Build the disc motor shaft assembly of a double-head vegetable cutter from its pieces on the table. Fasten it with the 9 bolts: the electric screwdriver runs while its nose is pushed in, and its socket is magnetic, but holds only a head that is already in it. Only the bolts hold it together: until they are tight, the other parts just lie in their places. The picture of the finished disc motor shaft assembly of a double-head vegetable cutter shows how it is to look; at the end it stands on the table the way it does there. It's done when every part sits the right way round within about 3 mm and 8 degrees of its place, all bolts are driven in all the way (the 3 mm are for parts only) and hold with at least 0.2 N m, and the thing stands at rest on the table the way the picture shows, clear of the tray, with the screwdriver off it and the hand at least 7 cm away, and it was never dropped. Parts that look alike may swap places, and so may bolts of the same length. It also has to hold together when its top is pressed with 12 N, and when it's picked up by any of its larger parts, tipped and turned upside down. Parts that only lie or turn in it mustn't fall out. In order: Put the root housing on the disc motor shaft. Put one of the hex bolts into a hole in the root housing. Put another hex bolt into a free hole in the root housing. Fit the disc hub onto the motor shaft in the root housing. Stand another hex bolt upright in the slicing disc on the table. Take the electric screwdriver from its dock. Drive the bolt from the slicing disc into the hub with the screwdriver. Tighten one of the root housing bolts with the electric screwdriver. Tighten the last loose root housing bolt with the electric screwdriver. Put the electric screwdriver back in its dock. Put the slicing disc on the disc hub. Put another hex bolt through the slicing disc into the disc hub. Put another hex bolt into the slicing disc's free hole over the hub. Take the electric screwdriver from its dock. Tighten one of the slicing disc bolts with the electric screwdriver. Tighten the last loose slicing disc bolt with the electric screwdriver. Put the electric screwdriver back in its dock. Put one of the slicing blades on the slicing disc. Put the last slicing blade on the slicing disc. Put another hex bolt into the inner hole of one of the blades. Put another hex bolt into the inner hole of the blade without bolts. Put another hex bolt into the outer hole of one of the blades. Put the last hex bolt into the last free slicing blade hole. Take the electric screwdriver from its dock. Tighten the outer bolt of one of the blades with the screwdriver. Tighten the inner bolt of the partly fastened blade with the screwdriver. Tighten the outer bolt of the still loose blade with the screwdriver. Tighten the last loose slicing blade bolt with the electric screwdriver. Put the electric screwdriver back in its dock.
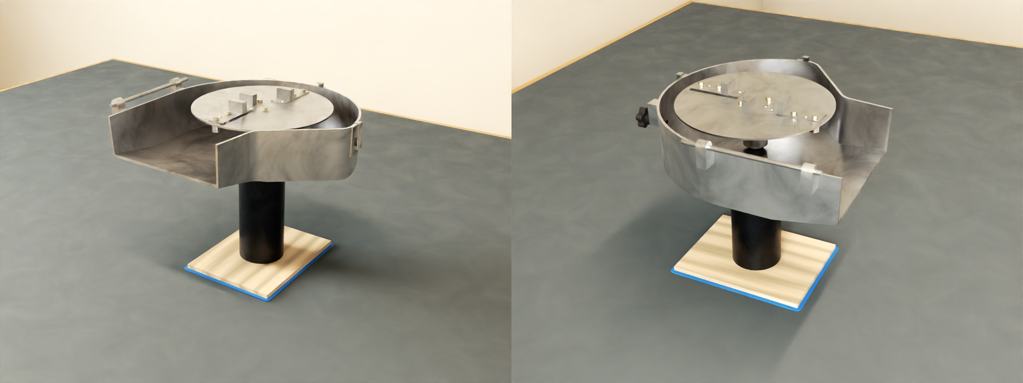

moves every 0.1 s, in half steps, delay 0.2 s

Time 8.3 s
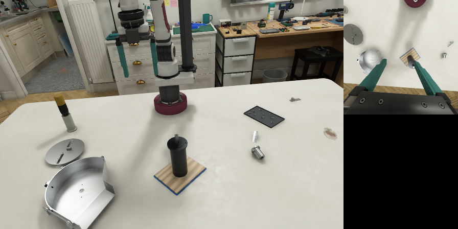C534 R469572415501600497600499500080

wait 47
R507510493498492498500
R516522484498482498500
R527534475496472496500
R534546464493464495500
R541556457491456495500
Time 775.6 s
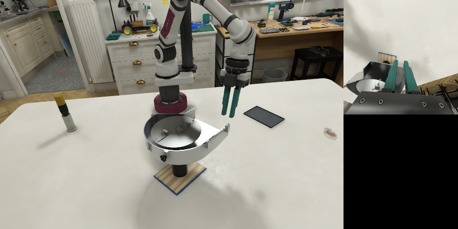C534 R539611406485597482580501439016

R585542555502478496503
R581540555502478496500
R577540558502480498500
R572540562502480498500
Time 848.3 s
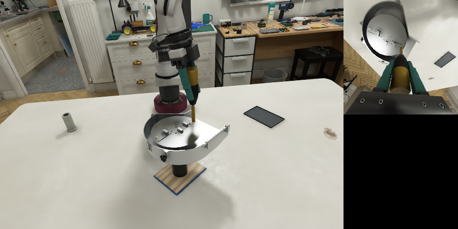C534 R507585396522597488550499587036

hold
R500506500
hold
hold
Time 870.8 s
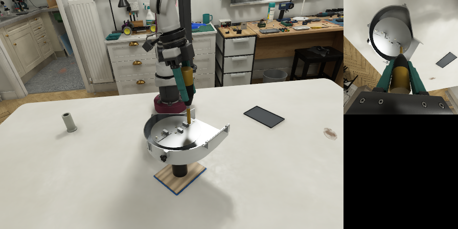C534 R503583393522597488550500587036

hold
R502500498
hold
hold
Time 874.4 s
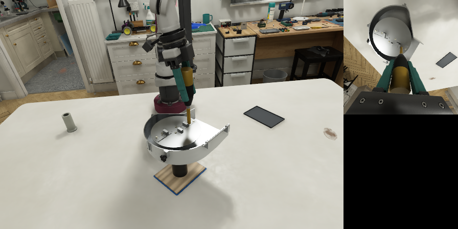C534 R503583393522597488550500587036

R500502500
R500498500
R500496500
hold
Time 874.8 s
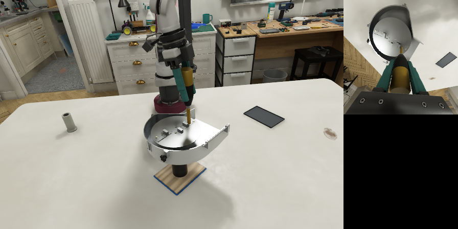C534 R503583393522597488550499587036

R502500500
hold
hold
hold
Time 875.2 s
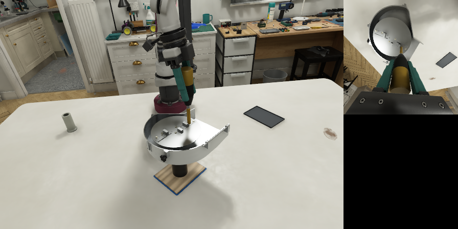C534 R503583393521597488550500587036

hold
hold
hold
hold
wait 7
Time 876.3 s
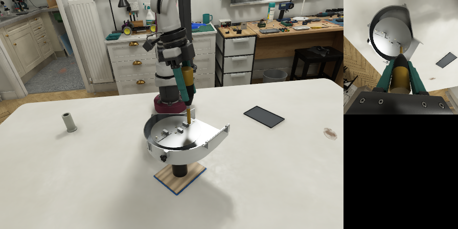C534 R503583393521597488550500587036

hold
hold
hold
hold
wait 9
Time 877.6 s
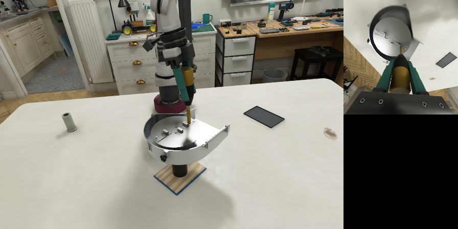C534 R503583393521597488550500587036

hold
hold
hold
hold
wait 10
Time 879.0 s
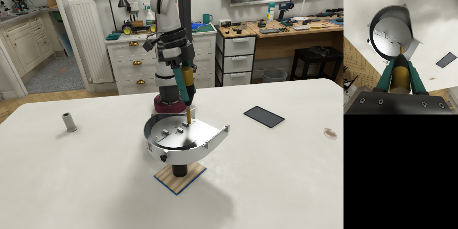C534 R503583393521597488550500587036

hold
hold
hold
hold
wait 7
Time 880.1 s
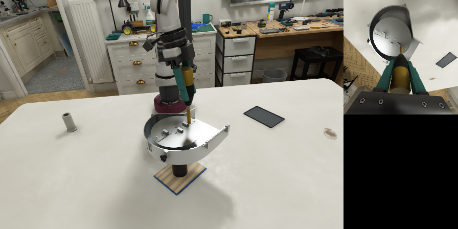C534 R503583393521597488550500587036

R500502500
hold
R500502498
hold
R500504500
hold
R500504500
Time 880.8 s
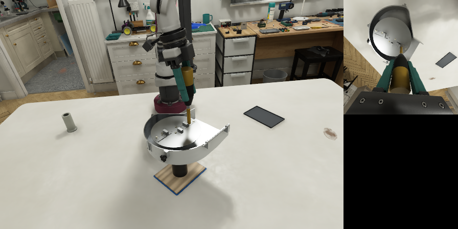C534 R503583393521597489550499587036

hold
R500504498
R500506498
hold
R500506498
R502508498
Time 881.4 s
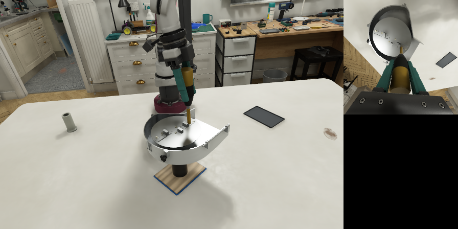C534 R503583393522597489550499587036

R502508500
hold
hold
hold
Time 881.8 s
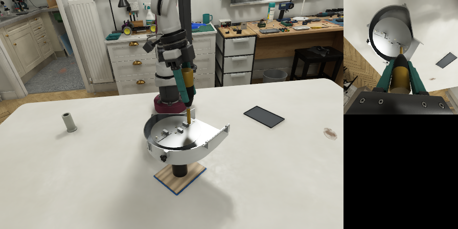C534 R503584393521597489550500587036

hold
hold
hold
hold
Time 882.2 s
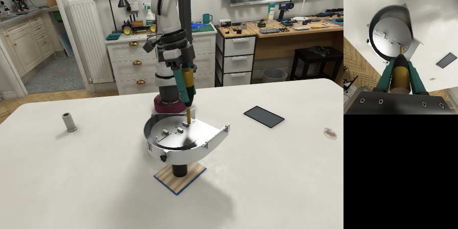C534 R503584393521597488550500587036

hold
hold
hold
hold
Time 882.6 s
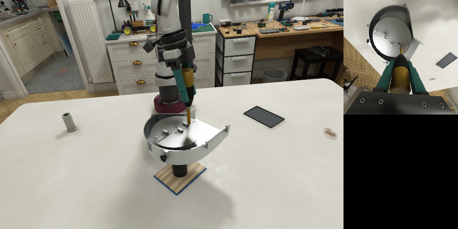C534 R503584393521597488550500587036

R500506500
hold
R500508498
hold
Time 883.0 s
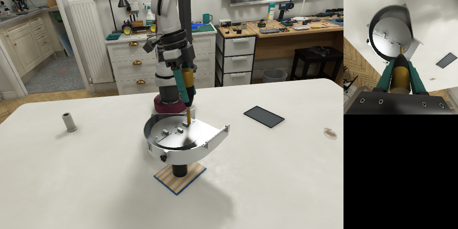C534 R503584393521597488550500587036

hold
hold
hold
hold
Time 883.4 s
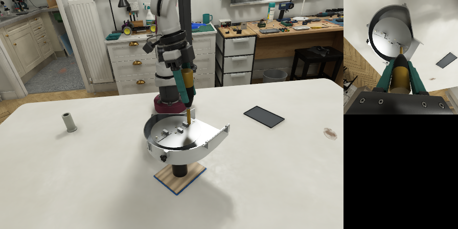C534 R503584393521597489550499587036

R502506500
hold
hold
hold
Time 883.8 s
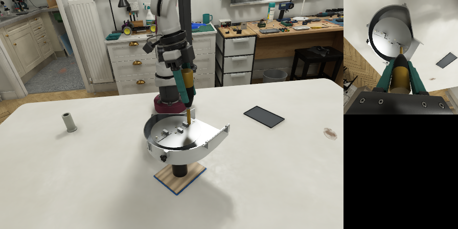C534 R503584393521597488550499587036

R500506500
hold
hold
hold
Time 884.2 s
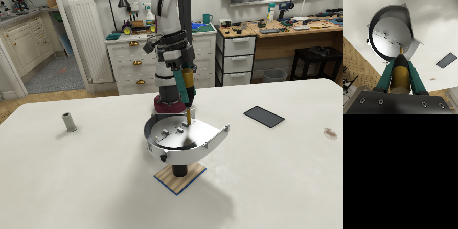C534 R503585393521597488550500587036

hold
R500506500
hold
R500506498
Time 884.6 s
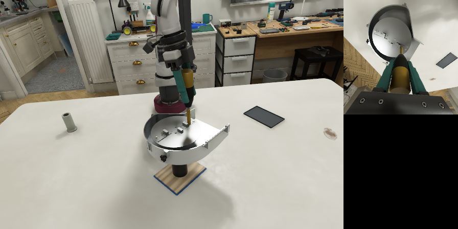C534 R503585393521597488550500587036

hold
R500506500
hold
R500506500
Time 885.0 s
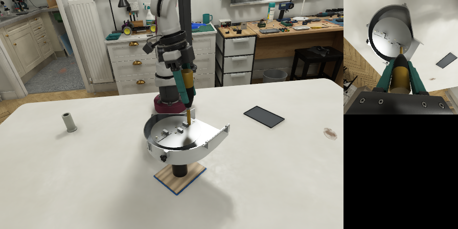C534 R503585393521597489550499587036

hold
hold
R500506498
hold
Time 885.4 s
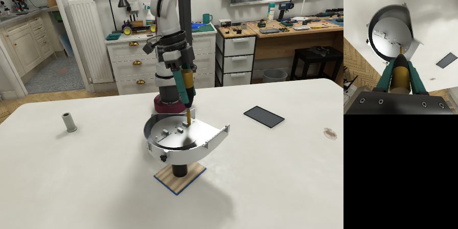C534 R503585393522597488550500587036

hold
R500506500
hold
hold
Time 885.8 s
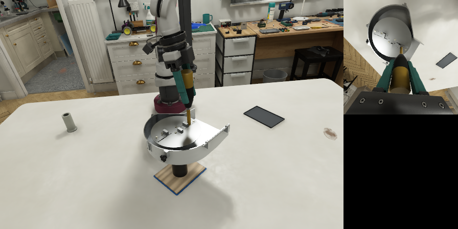C534 R503585393522597489550499587036

hold
hold
R500508500
hold
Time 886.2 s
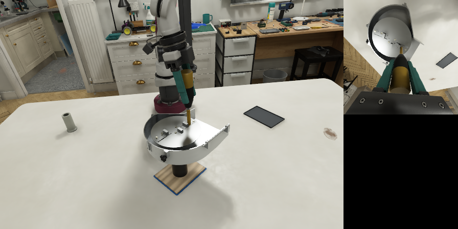C534 R503585393522597488550499587036

hold
hold
hold
hold
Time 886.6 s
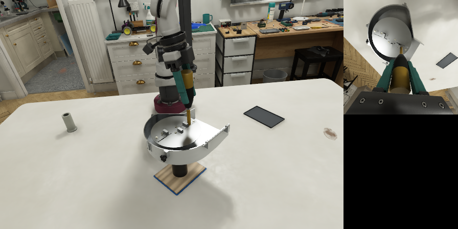C534 R503585393522597488550500587036

hold
hold
hold
hold
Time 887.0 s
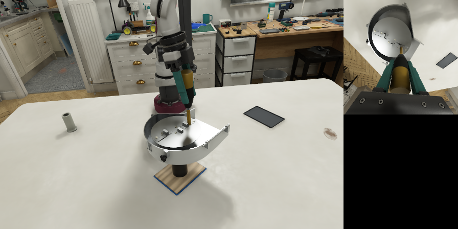C534 R503585393522597488550500587036

R502508498
hold
hold
R500508500
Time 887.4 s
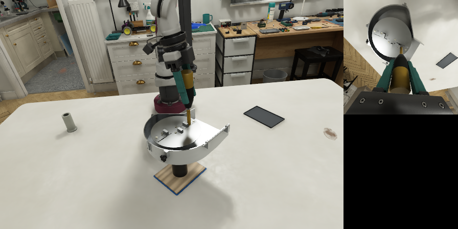C534 R503585393521597489550499587036

hold
hold
hold
hold
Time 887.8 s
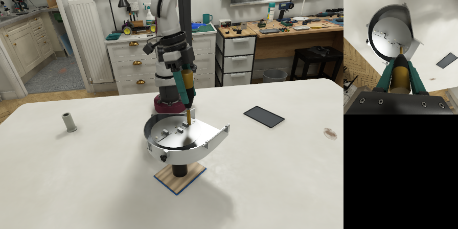C534 R503585393522597488550500587036

hold
hold
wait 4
R502500500
R502492500
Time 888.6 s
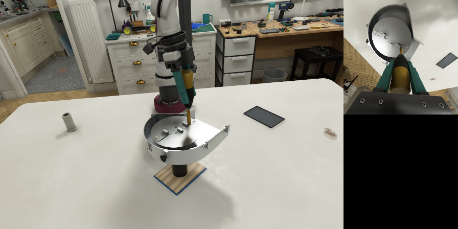C534 R503585393521597488550499587036

R500488500
R500484500
R500482500
hold
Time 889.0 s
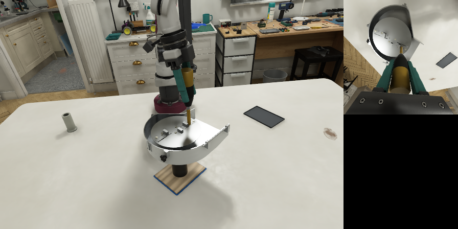C534 R503583393521597488550500587036

hold
hold
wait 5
R500494500
R500484500
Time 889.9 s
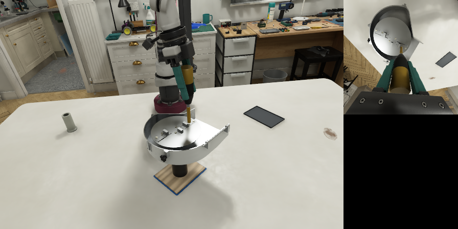C534 R503582393522597488550500587036

R493484495
R482490488
R470494481
R457494473
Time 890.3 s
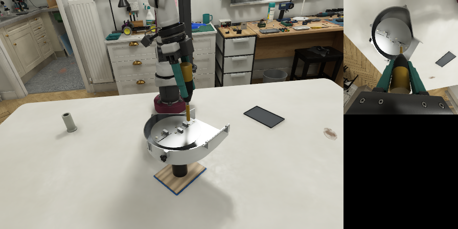C534 R502580392522597488550499587036

R448494468500500500500
R444496464
R444500464
R448502466
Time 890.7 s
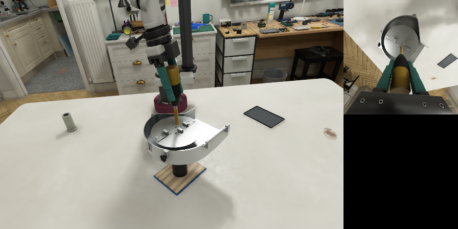C534 R492579386522597489549499587036

R456502471
R465500478
R478498486
R491498493
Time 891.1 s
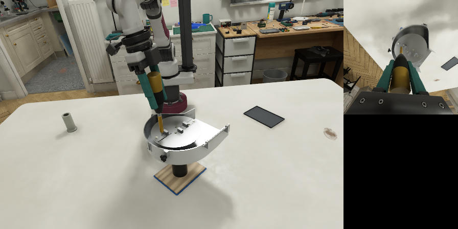C534 R481579379522597489549499587036

hold
hold
hold
hold
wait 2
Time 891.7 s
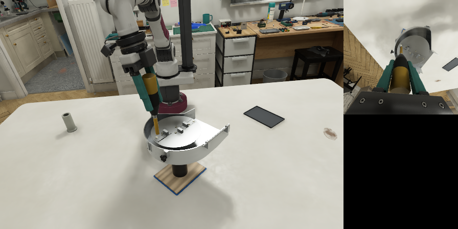C534 R479579378522597489550499587036

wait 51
R498502502
R494504503
R492506503
R496506502
R498506500
R500506500
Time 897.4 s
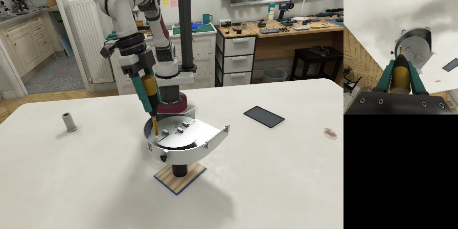C534 R478580378522597488549499587036

R500508500
R500506500
R498504500
R500506502
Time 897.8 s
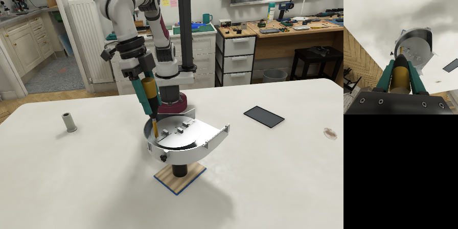C534 R478582378522597488550499587036

R500506502
R500506500
hold
R502506500
